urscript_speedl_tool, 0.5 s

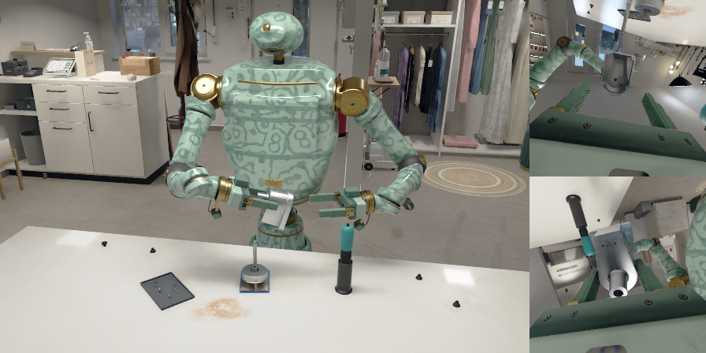R 16 499 1153, 94 29 15, -15 -3 99, 61. L 148 523 1172, -99 -1 -15, 15 1 -99, 92. Base. Camera 735, 0 35 94, 100 0 0

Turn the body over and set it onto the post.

speedl(in_tool([-0.020, -0.004, 0.050, 0.00, -0.05, -0.05]), a=5) # right
rq_move(136) # right
speedl(in_tool([0.000, 0.000, 0.042, 0.00, 0.00, 0.00]), a=5) # left
rq_move(42) # left
set_base([0.000, 0.000, 0.000])
